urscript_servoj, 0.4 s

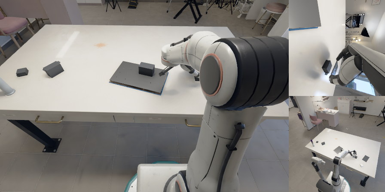R joints -5 13 112 -94 54 34, 653 -153 64, -6 -77 -64, 100 -9 0, 47, tips 21 19 176, 21 114 178, 9 61 105, -14 57 93, -30 55 85. Torso joints 290. Base. Head 0 50. Camera 18 156 592, 64 0 -77, 0 -100 0
servoj([-0.0849, 0.2313, 1.9593, -1.6370, 0.9358, 0.5993])
rq_move(166)
set_thumb([0.021, 0.019, 0.176])
set_index([0.021, 0.114, 0.178])
set_middle([0.009, 0.061, 0.105])
set_ring([-0.014, 0.057, 0.093])
set_little([-0.030, 0.055, 0.085])
set_torso([0.290])
set_base([0.000, 0.000, 0.0000])
set_head([0.0004, 0.8742])

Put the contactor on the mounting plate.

servoj([-0.0616, 0.2697, 1.9908, -1.7086, 0.8951, 0.7012])
rq_move(173)
set_thumb([0.021, 0.021, 0.176])
set_index([0.021, 0.111, 0.178])
set_little([-0.029, 0.055, 0.085])
